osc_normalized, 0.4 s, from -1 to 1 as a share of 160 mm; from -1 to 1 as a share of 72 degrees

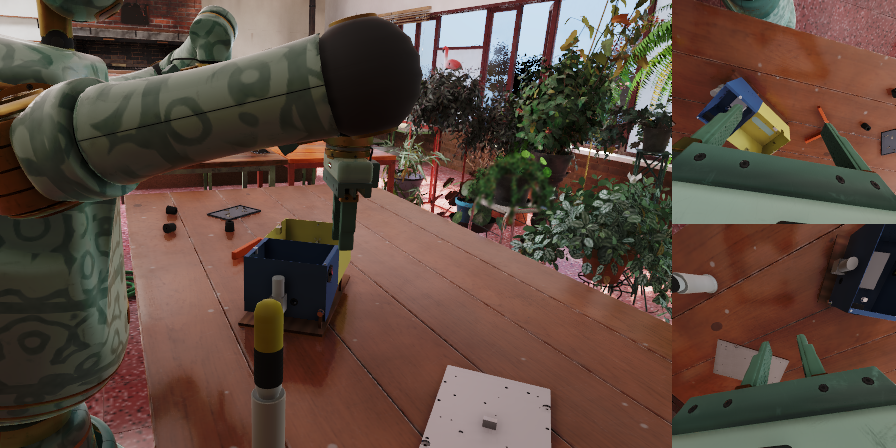R 457 -141 225, -1 1 -100, 20 98 1, 36. L 344 226 309, 0 0 -100, 0 100 0, 110. Base. Camera 159 -786 459, 39 87 -29, 92 -39 4

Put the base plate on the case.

[0.258, -0.366, -0.258, 0.003, 0.004, -0.136, 0.34, 0.000, 0.004, -0.003, 0.000, 0.000, 0.000, -1.00, 0.000, 0.000, 0.000]
